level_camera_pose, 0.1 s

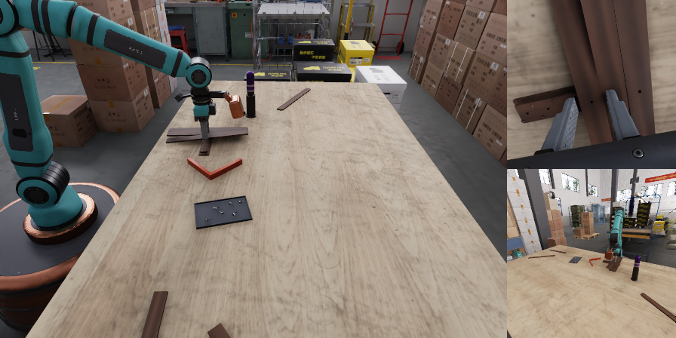R -184 536 993, 0 100 0, 0 0 100, 35. Base. Camera 572, -1 58 82, 100 1 0
R454634498500600500500500600035 B500500500

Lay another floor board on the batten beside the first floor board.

R454633498501600500500500600032
